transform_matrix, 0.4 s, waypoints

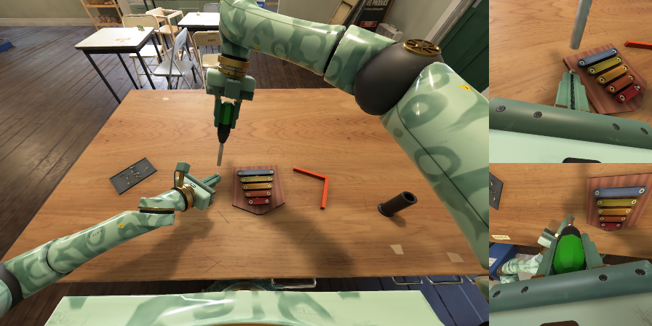R 522 48 253, -29 21 -93, 14 -96 -26, 34. L 451 90 77, 71 -50 -50, -58 -82 0, 3. Base. Camera 166 -1 542, 60 -1 -80, -1 -100 0
right matrix: 0.946 0.140 -0.291 0.522 0.205 -0.957 0.207 0.048 -0.250 -0.256 -0.934 0.253; gripper: 0.034
left matrix: 0.408 -0.577 0.708 0.451 -0.285 -0.817 -0.501 0.090 0.867 0.003 -0.498 0.077; gripper: 0.003
base: 0.000 0.000 0.000

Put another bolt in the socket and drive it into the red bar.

right matrix: 0.947 0.140 -0.290 0.522 0.204 -0.957 0.207 0.049 -0.248 -0.255 -0.934 0.251; gripper: 0.000
left matrix: 0.413 -0.576 0.706 0.451 -0.283 -0.818 -0.501 0.089 0.866 0.007 -0.501 0.077; gripper: 0.000
base: 0.000 0.001 0.000
